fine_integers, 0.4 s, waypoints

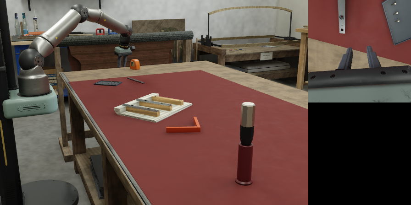R 595 370 94, -11 23 -97, -90 -43 0, 32. Base. Camera -31 -1828 496, 34 90 -28, 93 -36 -2
59488,36994,9380,-25271,16004,3228,3188,0,0,0

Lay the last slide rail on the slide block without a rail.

65708,29982,4312,-24468,19493,218,3188,0,0,0
